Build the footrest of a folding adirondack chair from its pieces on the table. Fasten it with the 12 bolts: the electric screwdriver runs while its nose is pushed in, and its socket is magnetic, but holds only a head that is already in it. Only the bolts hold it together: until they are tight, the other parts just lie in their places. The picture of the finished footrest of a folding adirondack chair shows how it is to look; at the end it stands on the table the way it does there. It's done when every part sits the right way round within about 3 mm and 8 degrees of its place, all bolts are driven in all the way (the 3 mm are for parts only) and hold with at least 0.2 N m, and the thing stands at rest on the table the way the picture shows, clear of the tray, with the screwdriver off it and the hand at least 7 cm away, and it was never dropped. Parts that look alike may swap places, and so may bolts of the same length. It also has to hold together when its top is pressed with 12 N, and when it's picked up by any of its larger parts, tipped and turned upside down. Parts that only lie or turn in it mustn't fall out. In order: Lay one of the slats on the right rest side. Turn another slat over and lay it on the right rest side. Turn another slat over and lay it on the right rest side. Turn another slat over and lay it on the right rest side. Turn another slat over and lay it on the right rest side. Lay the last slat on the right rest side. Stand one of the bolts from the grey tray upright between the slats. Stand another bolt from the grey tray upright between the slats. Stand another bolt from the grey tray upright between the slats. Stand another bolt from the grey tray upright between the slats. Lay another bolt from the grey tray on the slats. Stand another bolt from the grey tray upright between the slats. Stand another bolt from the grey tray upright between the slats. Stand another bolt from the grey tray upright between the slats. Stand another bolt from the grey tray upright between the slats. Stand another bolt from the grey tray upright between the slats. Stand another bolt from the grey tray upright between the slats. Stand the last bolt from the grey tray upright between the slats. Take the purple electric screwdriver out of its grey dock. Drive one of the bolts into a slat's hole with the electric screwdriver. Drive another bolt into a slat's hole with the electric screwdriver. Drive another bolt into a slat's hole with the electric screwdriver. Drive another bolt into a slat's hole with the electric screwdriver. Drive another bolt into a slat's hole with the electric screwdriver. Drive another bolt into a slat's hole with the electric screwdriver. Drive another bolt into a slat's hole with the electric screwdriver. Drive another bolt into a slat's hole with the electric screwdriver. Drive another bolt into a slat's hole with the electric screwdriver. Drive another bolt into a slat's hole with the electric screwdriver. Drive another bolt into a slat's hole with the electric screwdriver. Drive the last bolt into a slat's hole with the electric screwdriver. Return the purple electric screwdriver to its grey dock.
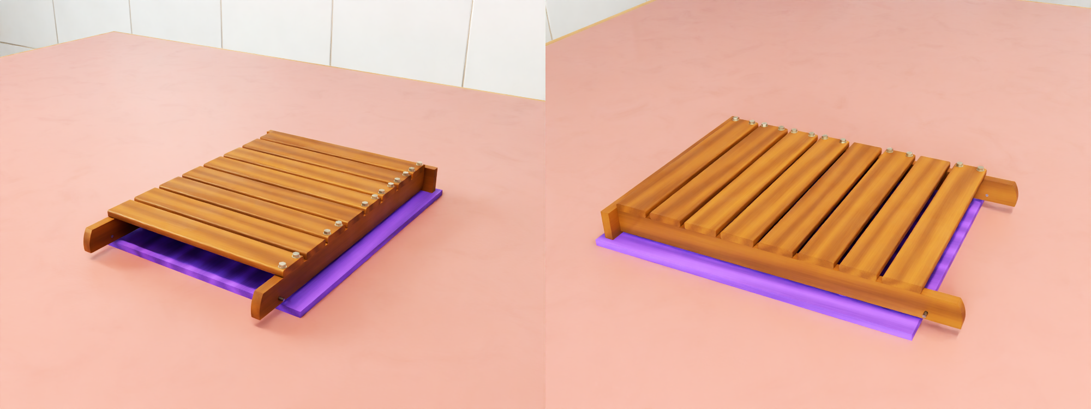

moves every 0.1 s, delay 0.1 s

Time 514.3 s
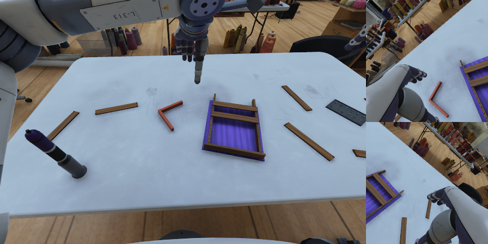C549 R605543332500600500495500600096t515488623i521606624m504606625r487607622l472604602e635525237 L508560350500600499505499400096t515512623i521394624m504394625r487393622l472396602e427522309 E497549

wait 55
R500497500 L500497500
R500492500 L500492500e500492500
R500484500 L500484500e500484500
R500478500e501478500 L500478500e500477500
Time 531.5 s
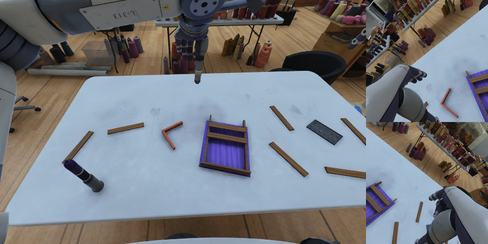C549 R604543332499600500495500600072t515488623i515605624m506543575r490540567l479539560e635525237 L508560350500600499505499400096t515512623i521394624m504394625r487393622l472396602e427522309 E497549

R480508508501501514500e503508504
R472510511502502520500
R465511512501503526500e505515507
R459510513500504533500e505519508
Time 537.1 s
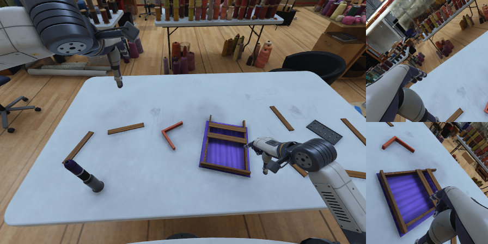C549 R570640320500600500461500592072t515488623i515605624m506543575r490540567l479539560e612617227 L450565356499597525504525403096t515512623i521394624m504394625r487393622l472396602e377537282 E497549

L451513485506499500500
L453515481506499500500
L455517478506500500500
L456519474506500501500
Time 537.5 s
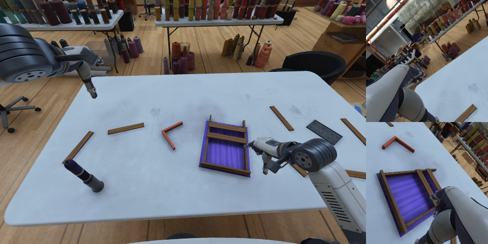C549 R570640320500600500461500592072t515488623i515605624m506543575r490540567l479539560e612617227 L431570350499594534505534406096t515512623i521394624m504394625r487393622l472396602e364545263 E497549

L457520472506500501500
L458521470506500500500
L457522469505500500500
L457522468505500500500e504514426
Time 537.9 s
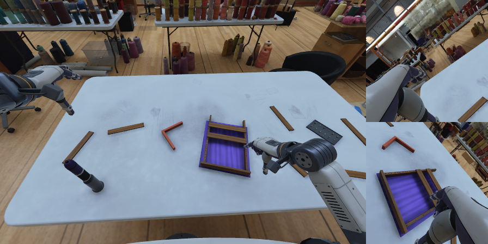C549 R570640320500600500461500592072t515488623i515605624m506543575r490540567l479539560e612617227 L413578340498591542504542409096t515512623i521394624m504394625r487393622l472396602e358553236 E497549

L457522467506500500500
L458522466506500500500e516511428
Re498499499 L457521467505500500500
L457521468505500500500e523503442
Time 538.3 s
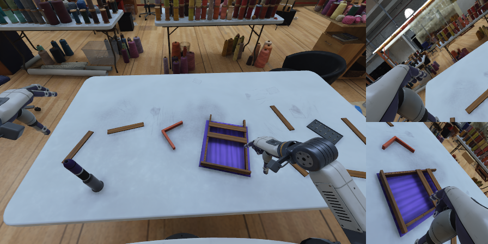C549 R570639320500600500461500592072t515488623i515605624m506543575r490540567l479539560e612616228 L395585325498587550504550413096t515512623i521394624m504394625r487393622l472396602e363556201 E497549

Re498497498 L460520470505500500500
L468519475504500500500
L475514480503500500500
L482511486502500500500
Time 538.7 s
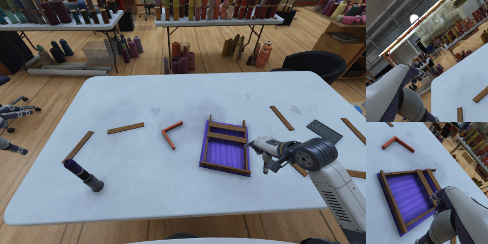C549 R570640320500600500461500592072t515488623i515605624m506543575r490540567l479539560e611617227 L380594315498583555504555417096t515512623i521394624m504394625r487393622l472396602e371556186 E497549

L488506491502500500500
L492505494
L495503496
hold
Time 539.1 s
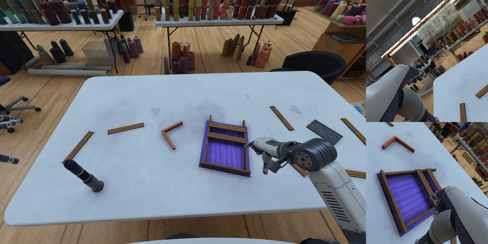C549 R570640320500600500461500592072t515488623i515605624m506543575r490540567l479539560e611617227 L375597311498582557504557418096t515512623i521394624m504394625r487393622l472396602e373555183 E497549

L499500500
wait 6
Rt500501500i500497501
R505501500t500512501i500484500
R513502500500502500500t500512501
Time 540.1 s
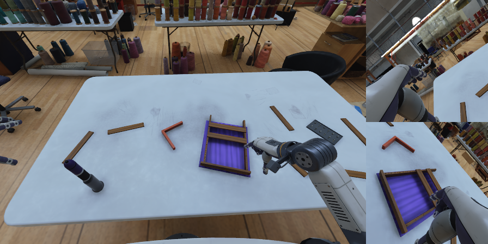C549 R570640320500600500461500592069t515489623i515603625m506543575r490540567l479539560e612617227 L375597311498582557504557418096t515512623i521394624m504394625r487393622l472396602e373555183 E497549

R525505499500504500500t500513499i500488495
R537507498500506500500t500511493i500494492
R546508497500507500500t500513486i500495492
R551507498501508500500t500507489i500496492
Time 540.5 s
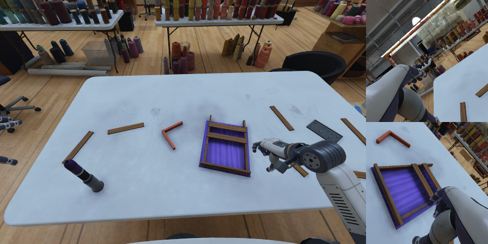C549 R581642320500600500467500594042t515507620i515585619m506543575r490540567l479539560e614614221 L375597311498582557504557418096t515512623i521394624m504394625r487393622l472396602e373555183 E497549

R553507499501508500500t500504491i500496492
R554507499500508500500t501504494i501496492
R554507498500508500500t500502498i500499500e501496491
R555508497500508500500t500507498i500495500m500500498r500501498l500500498
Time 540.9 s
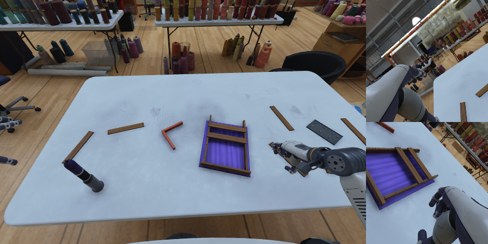C549 R599644319499600500476500597033t516514609i516580609m506543575r490540567l479539560e615611216 L375597311498582557504557418096t515512623i521394624m504394625r487393622l472396602e373555183 E497549

R555509497500509499500t500511497i501490498m500500497r500500497
R554508498500509499500t501515495i502484494m500500497r500500497l501500497
R554508498500508499500i502488494m500500497r500500497
R554507498500508500500t500493501i499506500m500500502r500500502l500500502
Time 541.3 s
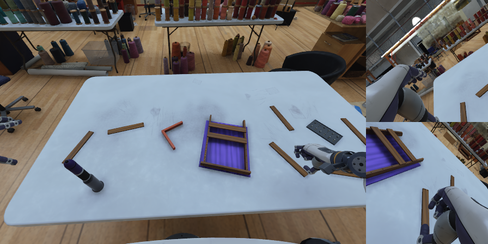C549 R621647318500600500487500599016t516525605i517569607m506543572r490540564l479539558e615610214 L375597311498582557504557418096t515512623i521394624m504394625r487393622l472396602e373554183 E497549

R555507499500508500500m500500502r500500502l500500502
R554506499500508500500i498510503
R553507499500508499500m500500501r500500501l500500501
R554507499500509499500m500500501
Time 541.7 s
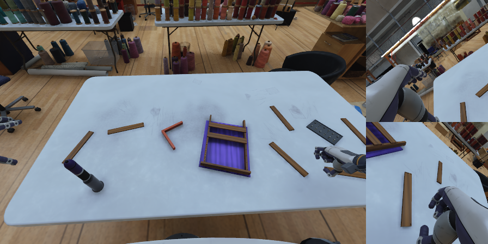C549 R645651318499600500499500600025t516519606i516575607m506543573r490540565l479539559e619607218 L375597311498582557504557418096t515512623i521394624m504394625r487393622l472396602e373554183 E497549

R552508499500508499500
R548507499500507499500
R540506499500506499500
R531505499500505499500
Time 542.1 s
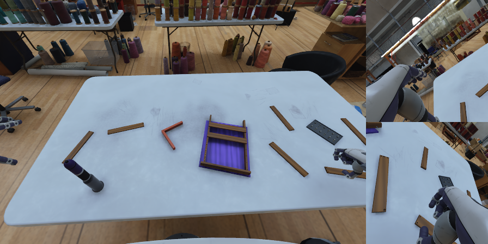C549 R662653317499600500509500600026t516519606i516576608m506543574r490540566l478539560e621605223 L375597311498582557504557418096t515512623i521394624m504394625r487393622l472396602e373554183 E497549

R521504498500504499500
R514503499
R509502499500502500500
R505501500
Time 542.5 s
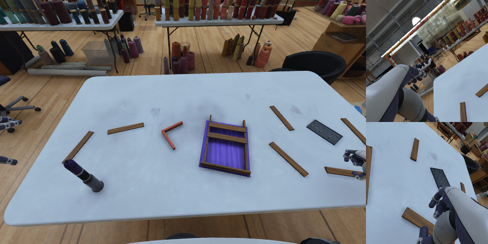C549 R673655317500600500514500599026t516519606i516576608m506543574r490540566l478539560e623604227 L375597311498582557504557418096t515512623i521394624m504394625r487393622l472396602e373554183 E497549

R502500500
R501500500
hold
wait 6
B500494500
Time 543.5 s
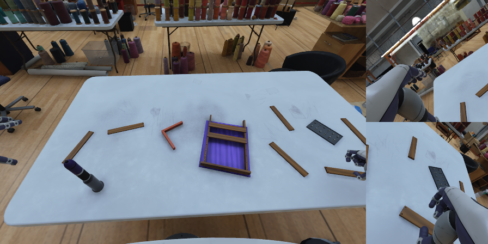C549 R674655317500600500515500599026t516519606i516576608m506543574r490540566l478539560e623604228 L375597311498582557504557418096t515512623i521394624m504394625r487393622l472396602e373554183 E497549

B500480500
B500464500
B500456500
B500458501
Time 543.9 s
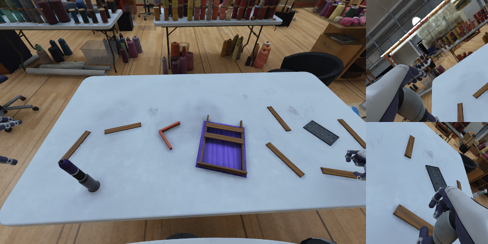C549 R675654317500600501515499599026t516519606i516576608m506543574r490540566l478539560e626604228 L376597311499582557505557418096t515512623i521394624m504394625r487393622l472396602e375554183 E497549

B500471501
hold
hold
hold
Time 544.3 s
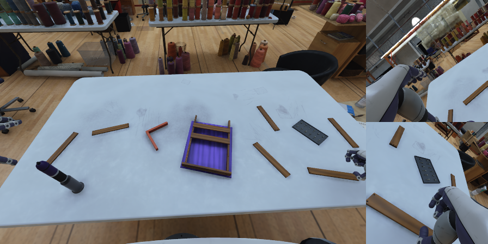C549 R673656317499600500515500599026t516519606i516576608m506543574r490540566l478539560e622604228 L374596310498582557504557418096t515512623i521394624m504394625r487393622l472396602e371555183 E497549

hold
R503503500500500500500
hold
hold
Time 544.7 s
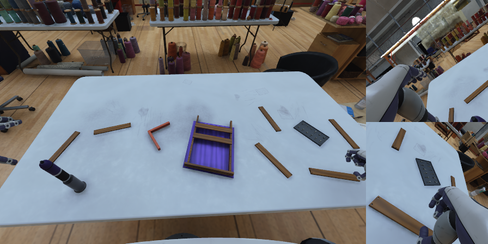C549 R673655317500600500515500599026t516519606i516576608m506543574r490540566l478539560e623604228 L375596311498582557504557418096t515512623i521394624m504394625r487393622l472396602e372554183 E497549

hold
hold
hold
hold
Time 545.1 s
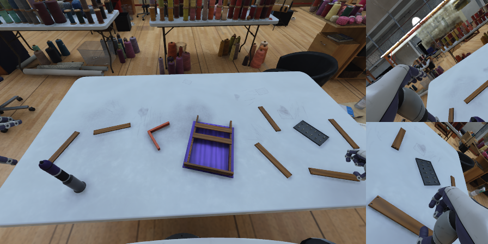C549 R674655317500600501515499599026t516519606i516576608m506543574r490540566l478539560e624604228 L375597311498582557504557418096t515512623i521394624m504394625r487393622l472396602e373554183 E497549

hold
hold
hold
hold
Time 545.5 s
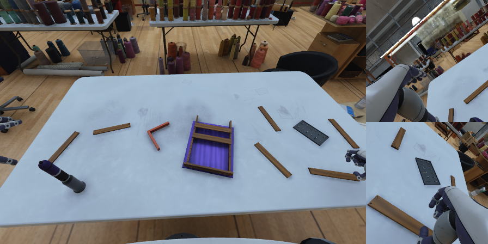C549 R674655317500600501515500599026t516519606i516576608m506543574r490540566l478539560e623604228 L375597311498582557504557418096t515512623i521394624m504394625r487393622l472396602e373554183 E497549

hold
hold
hold
hold
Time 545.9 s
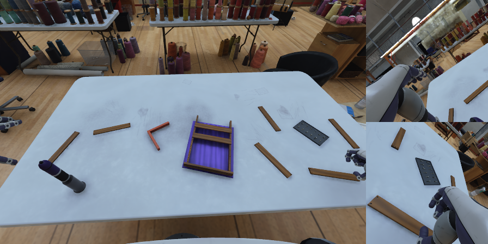C549 R674655317500600501515500599026t516519606i516576608m506543574r490540566l478539560e623604228 L375597311498582557504557418096t515512623i521394624m504394625r487393622l472396602e373554183 E497549

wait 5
R498506500
R495514501
R491525501
R488531501500501500500
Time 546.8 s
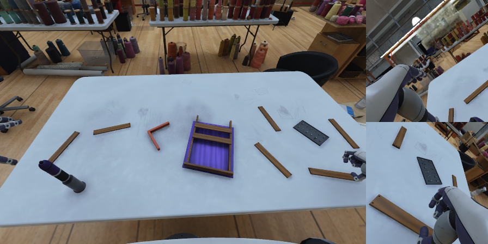C549 R672658317500600501515499599026t516519606i516576608m506543574r490540566l478539560e623605228 L375597311498582557504557418096t515512623i521394624m504394625r487393622l472396602e373554183 E497549

R489531501
R492526501
R496519500500500500500
R498515500
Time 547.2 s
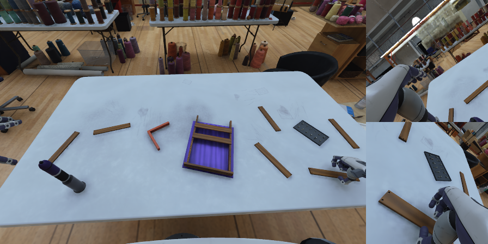C549 R669670317500600500516500599026t516519606i516576608m506543574r490540566l478539560e619610229 L375597311498582557504557418096t515512623i521394624m504394625r487393622l472396602e373554183 E497549

R500509500
R500505500
hold
hold
